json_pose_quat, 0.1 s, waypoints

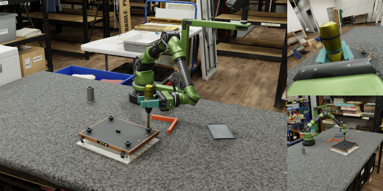R 443 210 189, 64 -77 0, -77 -64 -1, 41. Camera 1615 794 731, -84 -41 -36, -44 90 1
{"arm": {"position": [0.443, 0.210, 0.189], "rotation": [0.297, 0.639, -0.300, 0.643], "gripper": 0.041}}

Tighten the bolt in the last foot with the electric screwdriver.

{"arm": {"position": [0.443, 0.210, 0.184], "rotation": [0.297, 0.640, -0.300, 0.642], "gripper": 0.032}}
